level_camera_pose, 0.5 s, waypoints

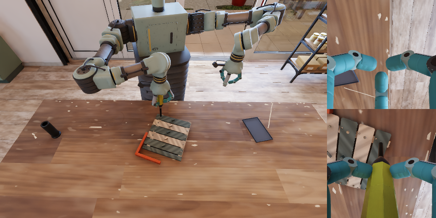R -21 604 534, -1 100 0, 52 0 85, 25, tips 0 -21 132, 17 10 133, -17 10 133. L 337 572 640, 0 100 -1, -45 0 90, 15, tips 0 15 133, 14 -8 133, -14 -8 133. Base. Camera 748, -1 78 63, 100 1 0
R495651383499600500552500585025t500500500i500500500m500500500 L584643410500600499455500590015t500500500i500500500m500500500 B500500500

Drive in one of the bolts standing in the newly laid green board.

R494651383499600500552500585010t500509495i488491491m511492492
